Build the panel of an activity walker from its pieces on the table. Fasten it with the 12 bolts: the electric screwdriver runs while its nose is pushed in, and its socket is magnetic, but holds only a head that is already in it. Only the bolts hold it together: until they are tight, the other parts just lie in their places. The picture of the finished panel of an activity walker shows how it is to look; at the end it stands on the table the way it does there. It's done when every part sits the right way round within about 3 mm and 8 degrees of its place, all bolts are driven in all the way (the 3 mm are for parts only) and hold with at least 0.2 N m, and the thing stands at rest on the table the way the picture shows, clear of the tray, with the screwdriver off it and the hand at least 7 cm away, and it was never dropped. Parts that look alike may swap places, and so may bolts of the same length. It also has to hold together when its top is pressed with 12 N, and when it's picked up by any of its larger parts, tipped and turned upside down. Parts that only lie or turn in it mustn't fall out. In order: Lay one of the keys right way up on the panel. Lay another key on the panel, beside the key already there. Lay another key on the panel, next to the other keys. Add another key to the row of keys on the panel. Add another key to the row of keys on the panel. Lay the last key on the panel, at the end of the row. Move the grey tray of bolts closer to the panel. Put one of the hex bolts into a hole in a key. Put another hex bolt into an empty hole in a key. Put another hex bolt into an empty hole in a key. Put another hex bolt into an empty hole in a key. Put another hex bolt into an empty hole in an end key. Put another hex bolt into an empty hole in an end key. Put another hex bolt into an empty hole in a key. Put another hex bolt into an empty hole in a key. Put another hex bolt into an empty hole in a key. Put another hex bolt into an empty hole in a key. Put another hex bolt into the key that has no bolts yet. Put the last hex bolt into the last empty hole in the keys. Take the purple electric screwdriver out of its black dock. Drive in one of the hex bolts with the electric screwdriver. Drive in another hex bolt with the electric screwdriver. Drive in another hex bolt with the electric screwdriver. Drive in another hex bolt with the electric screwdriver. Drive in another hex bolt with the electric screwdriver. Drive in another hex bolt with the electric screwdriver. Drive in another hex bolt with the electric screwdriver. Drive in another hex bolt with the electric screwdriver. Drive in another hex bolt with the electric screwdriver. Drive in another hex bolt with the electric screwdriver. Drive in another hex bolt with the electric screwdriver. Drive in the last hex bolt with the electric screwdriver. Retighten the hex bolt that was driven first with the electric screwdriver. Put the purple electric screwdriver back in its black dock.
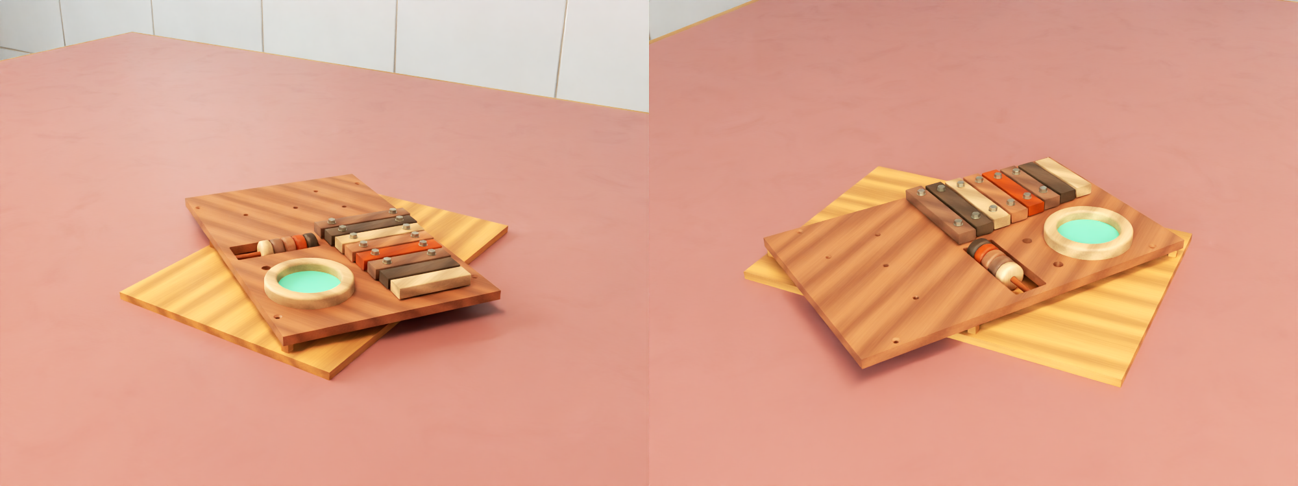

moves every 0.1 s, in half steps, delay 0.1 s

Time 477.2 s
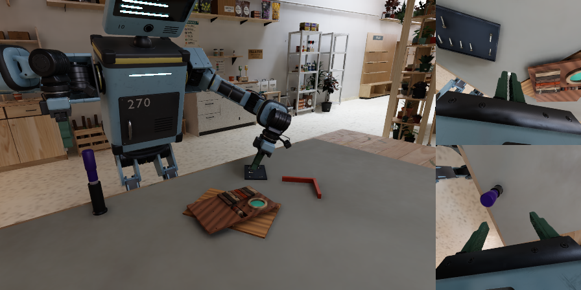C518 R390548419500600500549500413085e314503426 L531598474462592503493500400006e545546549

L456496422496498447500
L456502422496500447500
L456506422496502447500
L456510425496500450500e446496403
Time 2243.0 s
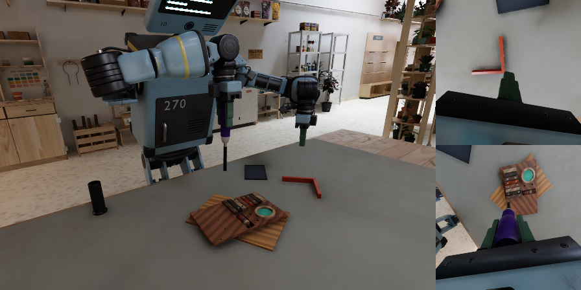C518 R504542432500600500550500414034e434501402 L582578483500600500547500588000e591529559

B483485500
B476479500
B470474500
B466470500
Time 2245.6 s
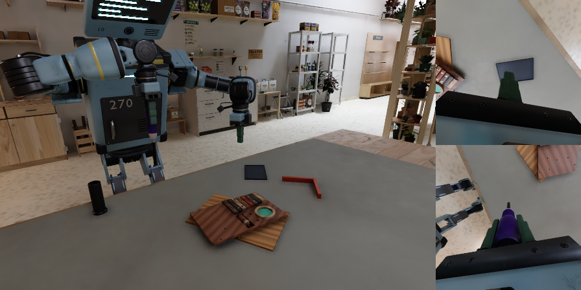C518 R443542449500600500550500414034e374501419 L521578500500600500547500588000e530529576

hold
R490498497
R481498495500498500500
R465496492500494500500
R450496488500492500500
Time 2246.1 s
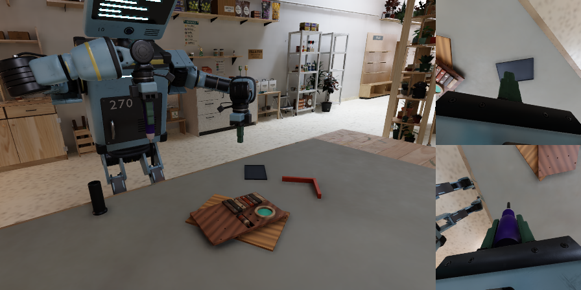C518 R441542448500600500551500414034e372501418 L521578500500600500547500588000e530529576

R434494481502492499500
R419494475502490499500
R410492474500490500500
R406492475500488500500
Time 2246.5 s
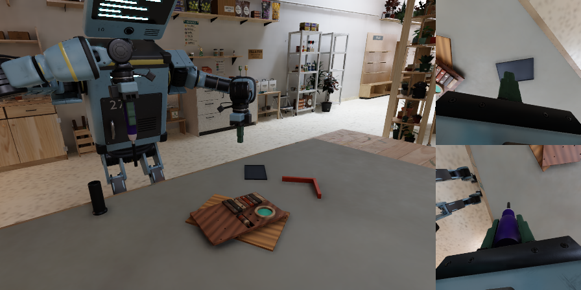C518 R422541442501600500558500419034e352503414 L521578500500600500547500588000e530529576

R409492475500488500500
R410494477503488500500
R419498478503488500500
R430504479500490500500e420502515
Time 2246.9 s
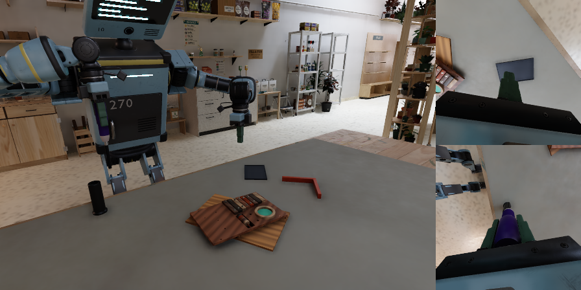C518 R405540438502600502565500424034e335504414 L521578500500600500547500588000e530529576

R448510485500494500500
R461518490500496500500
R479526493
R492532496
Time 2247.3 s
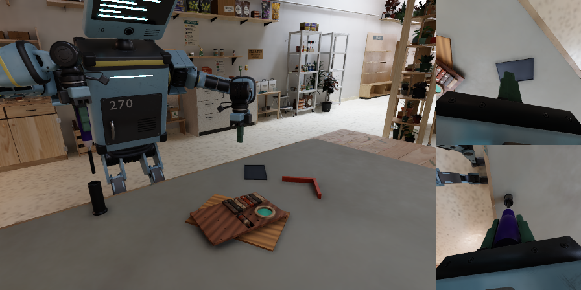C518 R394544434502600502568500427034e319507418 L521578500500600500547500588000e531530576

R497538500
R500542500
R500546500
R500550500
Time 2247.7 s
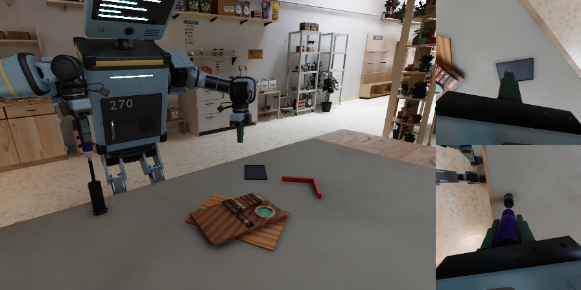C518 R394553434502600502568500427034e318510418 L521578500500600500547500588000e531530576

R500556500
R500556500e495518504
R500554500
R500548500500498500500
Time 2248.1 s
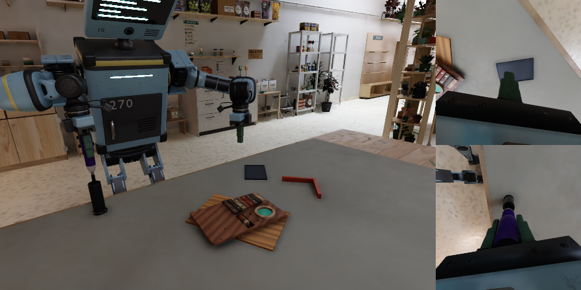C518 R394567434502600502568500427034e317516419 L521578500500600500547500588000e531529576

R500542500
R500532500
R500524500
R500516500
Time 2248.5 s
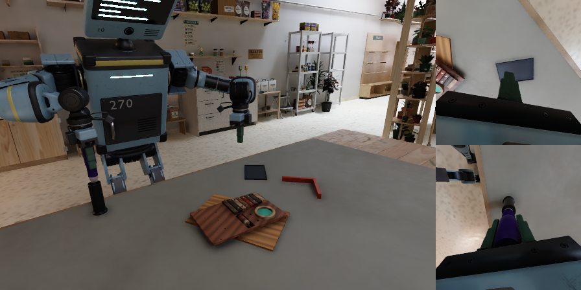C518 R394575434502600502569500427034e317520420 L521578500500600500547500588000e531530576

R500510500
R500506500
R500504500
hold
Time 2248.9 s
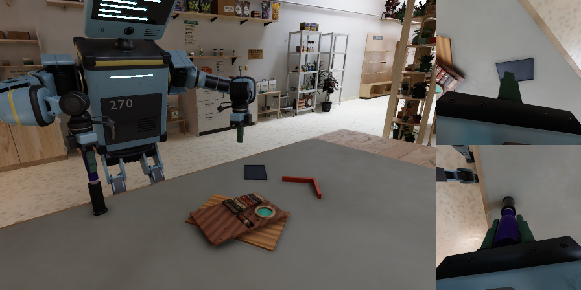C518 R394577434502600501569500427034e317521420 L521578500500600500547500588000e531530576

hold
R501500502
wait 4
R501502502502500499521
hold
hold
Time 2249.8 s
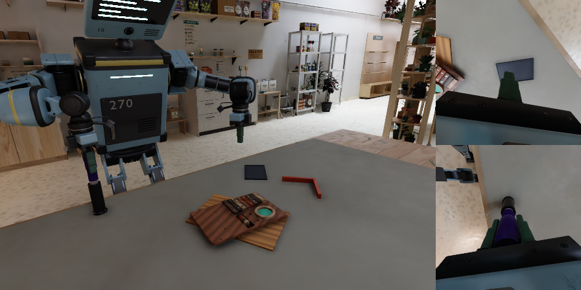C518 R394577434502600502569500427039e317521420 L521578500500600500547500588000e531530576

hold
R500496500
R500488500
R500476500
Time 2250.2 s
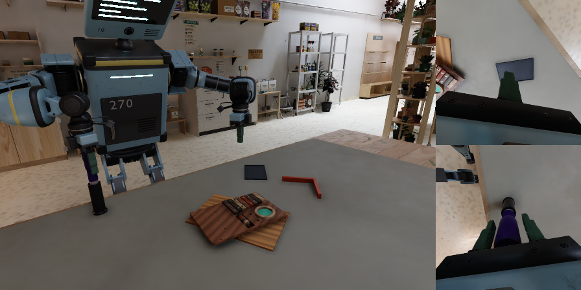C518 R394576434502600502569500427055e317520420 L521578500500600500547500588000e531530576

R499460498
R497444500
R498430501
R501426502e508464494
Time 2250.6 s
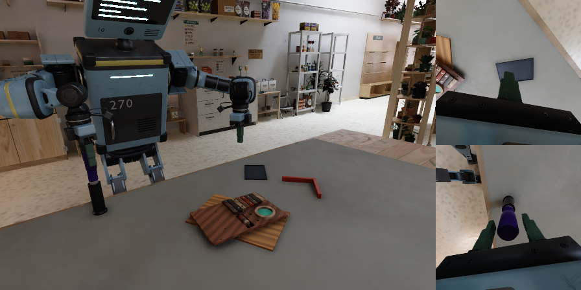C518 R394566434502600502569500427055e317516419 L521578500500600500547500588000e531530576

R501432502
R500444500
R500462500
R500478500
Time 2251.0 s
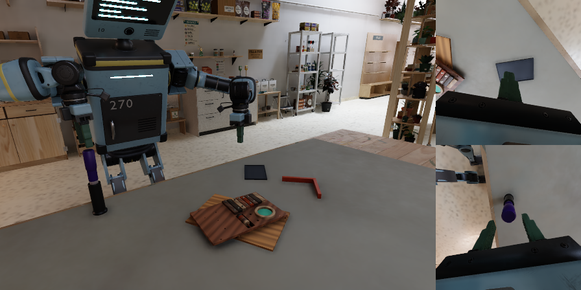C518 R394552434502600502569500427055e318510418 L521578500500600500547500588000e531530576

R500490500
hold
hold
hold
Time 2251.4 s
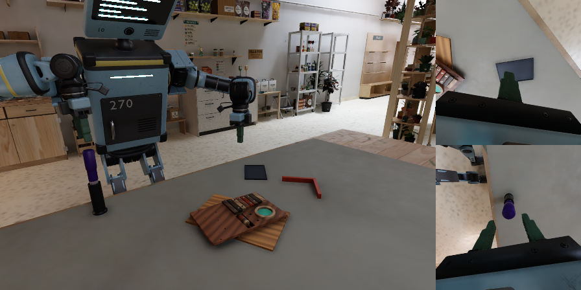C518 R394550434502600502569500427055e318510418 L521578500500600500547500588000e531530576

hold
hold
hold
hold
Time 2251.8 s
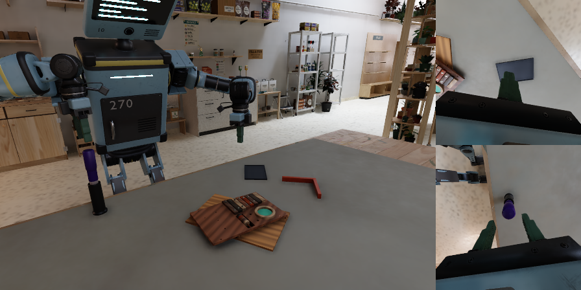C518 R394551434502600502569500427055e318510418 L521578500500600500547500588000e531530576

hold
hold
hold
hold
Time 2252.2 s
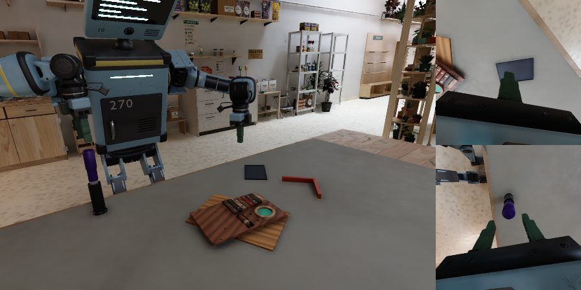C518 R394551434502600502569500427055e318510418 L521578500500600500547500588000e531530576

done
